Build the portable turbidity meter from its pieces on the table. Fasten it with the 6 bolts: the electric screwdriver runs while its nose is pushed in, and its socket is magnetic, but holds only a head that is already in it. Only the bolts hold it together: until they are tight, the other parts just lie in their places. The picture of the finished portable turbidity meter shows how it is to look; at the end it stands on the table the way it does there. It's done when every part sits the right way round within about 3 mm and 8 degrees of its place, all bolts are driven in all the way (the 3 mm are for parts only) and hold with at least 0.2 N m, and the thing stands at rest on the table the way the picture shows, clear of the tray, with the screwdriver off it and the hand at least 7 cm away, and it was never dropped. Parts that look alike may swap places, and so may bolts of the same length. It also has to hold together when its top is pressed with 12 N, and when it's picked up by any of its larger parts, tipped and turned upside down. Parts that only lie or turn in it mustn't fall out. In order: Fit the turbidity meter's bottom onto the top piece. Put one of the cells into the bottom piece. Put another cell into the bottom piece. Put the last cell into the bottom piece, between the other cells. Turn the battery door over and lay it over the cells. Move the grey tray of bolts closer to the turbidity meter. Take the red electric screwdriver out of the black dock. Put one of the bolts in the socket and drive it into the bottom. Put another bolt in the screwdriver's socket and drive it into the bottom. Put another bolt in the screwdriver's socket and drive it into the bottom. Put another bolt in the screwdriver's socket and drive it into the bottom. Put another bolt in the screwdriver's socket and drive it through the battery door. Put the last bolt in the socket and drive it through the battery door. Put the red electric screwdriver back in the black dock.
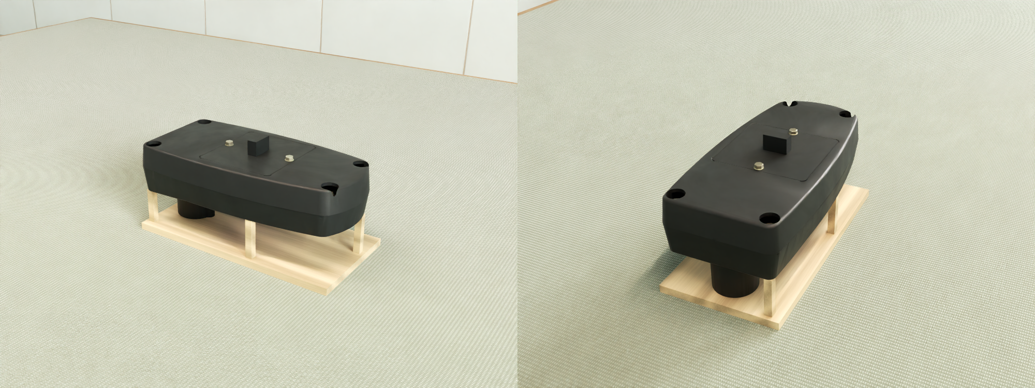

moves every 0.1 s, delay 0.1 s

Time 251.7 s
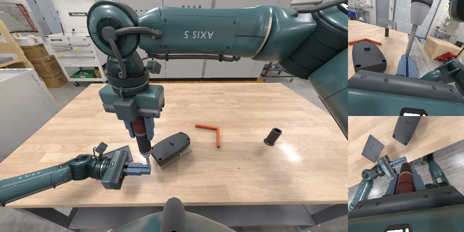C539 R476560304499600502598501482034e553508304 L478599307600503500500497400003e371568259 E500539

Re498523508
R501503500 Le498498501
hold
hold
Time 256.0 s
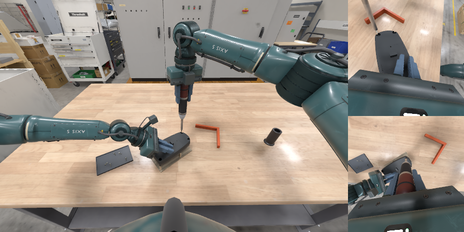C539 R506568354499600502594501533034e564525309 L495607332578561513517499401012e391544295 E500539

hold
hold
hold
hold
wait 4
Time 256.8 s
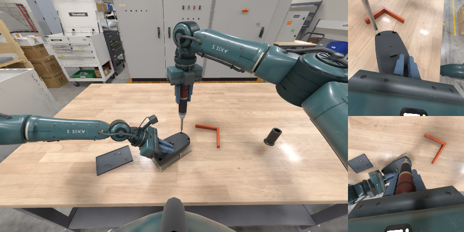C539 R506568354499600502594501533034e564525309 L495607332578561513517499401012e391544295 E500539

R500500500
R501504500
R501508500
R501509500
R501507500
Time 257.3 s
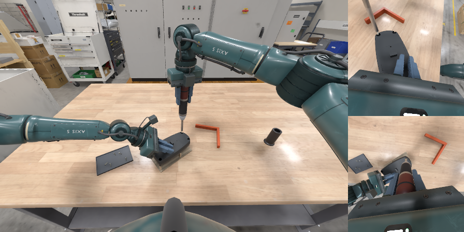C539 R507570354499600502594501533034e565526309 L495607332578561513517499401012e391544295 E500539

R501505500
R500504500
hold
hold
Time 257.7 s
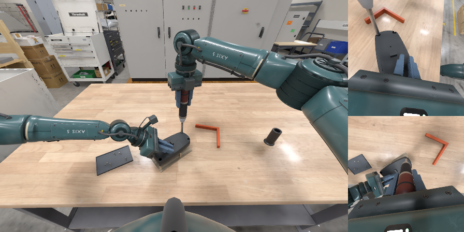C539 R507573354498600502594501533034e566527310 L495607332578561513517499401012e391544295 E500539

R500499500
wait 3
R500500500
R500503500 L499505499
R500505500 L499506499
R500506500 L499507499
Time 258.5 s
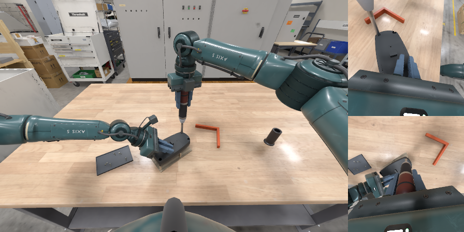C539 R507574354499600502594501533034e566528310 L495607332578561513517499401012e391544295 E500539

R500507500
R500506500
hold
R500506501 L499508499
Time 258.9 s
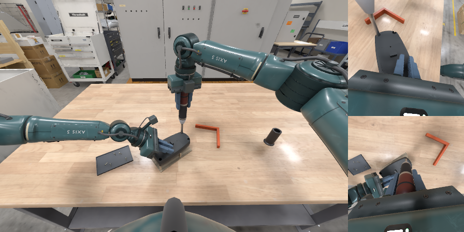C539 R507574354499600502594501533034e566528310 L496607333579561513517499401012e391545296 E500539

hold
R500506501
R500506500
hold
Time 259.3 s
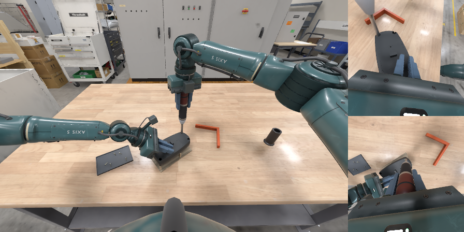C539 R507575354499600502594501533034e566529310 L496607333579560513517499401012e391545296 E500539

R500506500
R500506501
R500507501 L499507500
hold
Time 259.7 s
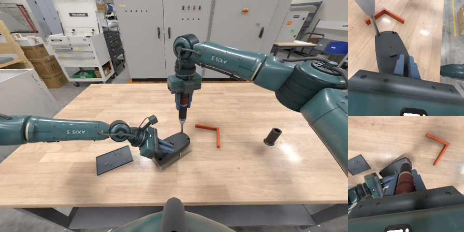C539 R507575354499600503594500533034e566529310 L496607333579560513517499401012e391545296 E500539

L499508499
hold
hold
hold
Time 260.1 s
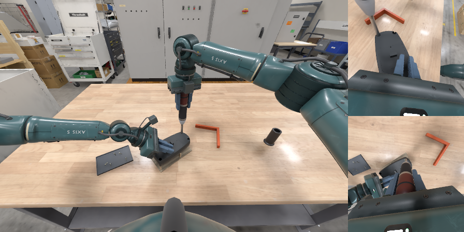C539 R507575354499600502594500533034e566529310 L496607333579560513517499401012e391545296 E500539

hold
hold
R500507500
hold
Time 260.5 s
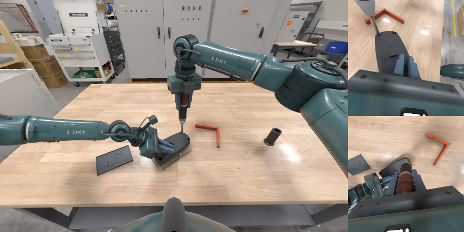C539 R507575354499600502594500533034e566529310 L496607333579560513517499401012e391545296 E500539

hold
hold
hold
R501507501
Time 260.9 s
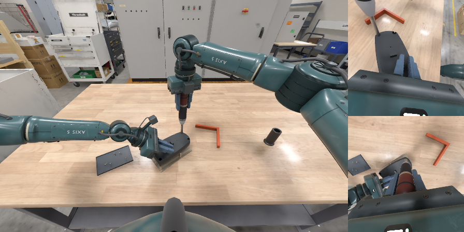C539 R507575354499600503594500533034e566529310 L496607333579560513517499401012e391545296 E500539

hold
hold
L499509499
hold
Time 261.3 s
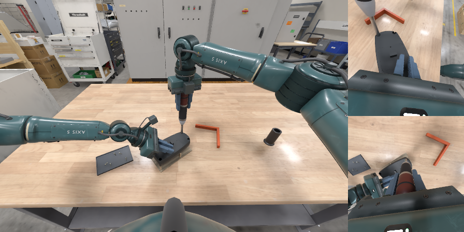C539 R507576354498600502594501533034e566529310 L496607333579560513517499401012e391545296 E500539

R500507500
L498508499
R500507501
hold
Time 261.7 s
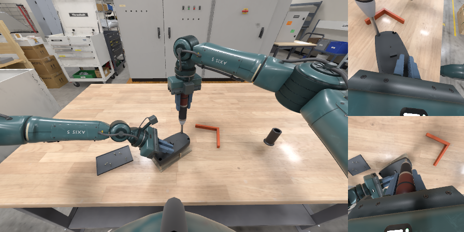C539 R507576354499600503594500533034e566529310 L496607333579560513517499401012e391545296 E500539

R500507500499500500500
L499509500
hold
hold
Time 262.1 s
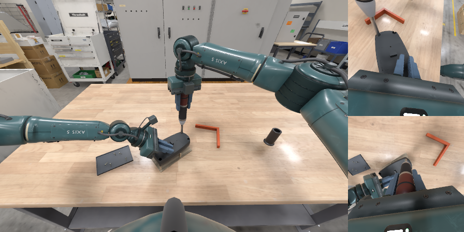C539 R507576354499600503594500534034e566529310 L495607333579560513517499401012e391545296 E500539

hold
Re499513501 Le492571477
hold
R500507501
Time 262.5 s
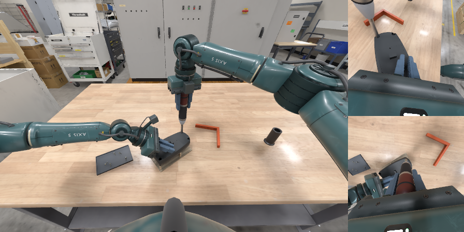C539 R507575354499600502594500534034e566530310 L497605332579560512515499401012e390550294 E500539

hold
hold
hold
hold
hold
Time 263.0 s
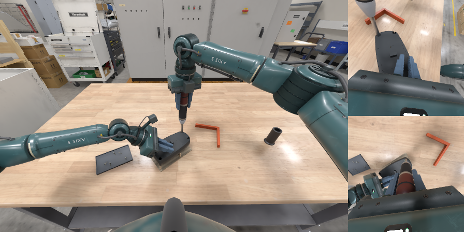C539 R507575354498600502594501534034e566530310 L496605333579560513517499401012e388561290 E500539

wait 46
R500503501
R500497501
R500488501
R501479500 L499508499
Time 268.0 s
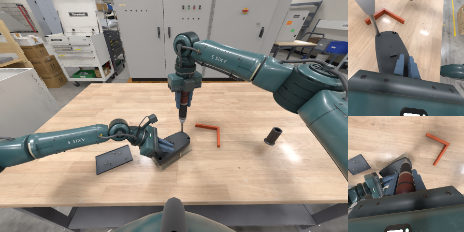C539 R507573354499600502594501533034e566530310 L496605333579560513517499401012e388561290 E500539

R497471492500504500500 L498504498
R491473481500508500500 L498497498499500502503
R484478471500510500500e501483497 L489487500505505506503
R479482464500510500500e500477495 L476477500513513510497
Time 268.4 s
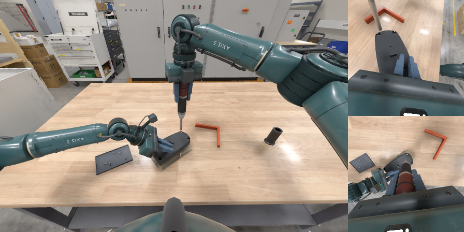C539 R504563348499600502597501526034e565525309 L495604332578562512516499401015e388561289 E500539

R477486460500510500500e498478495 L465478501519520515500
R476489459499510500500 L460486501521525518500
R476490459499510500500 L458493502521528519500
R477491459500510500500 L457497501520529519500
